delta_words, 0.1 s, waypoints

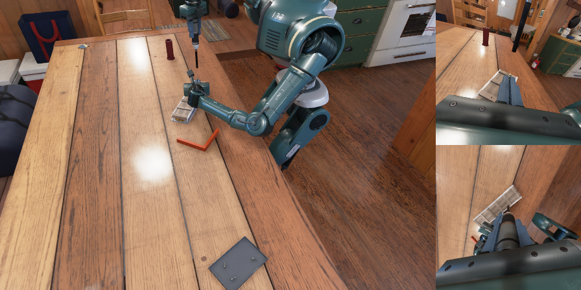R -101 514 1230, 1 100 1, 67 -1 74, 30. L -98 720 1169, -3 24 97, 100 -2 3, 2. Base. Camera 822, 0 69 72, 100 0 0

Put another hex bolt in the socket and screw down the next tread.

R down 6 tipaway 0 close 30 L left 11 up 1 away 46 tipaway 4 tipleft 1 open 1 B500500500
